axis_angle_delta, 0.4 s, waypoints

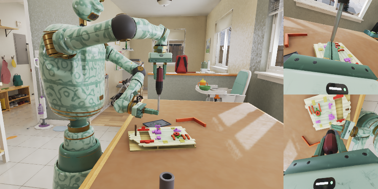R 484 -49 306, -1 -1 -100, -96 -27 1, 34. L 471 -46 117, 98 -17 -8, -17 -98 0, 1. Base. Camera 536 -992 410, -15 97 -20, 99 15 0

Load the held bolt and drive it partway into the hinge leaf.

right position: 0.0 0.0 -0.3; rotation: 0.15 -0.99 -0.06 0.2; gripper: 2.4
left position: 0.0 0.0 0.4; rotation: -0.19 -0.98 -0.08 0.6; gripper: 0.0
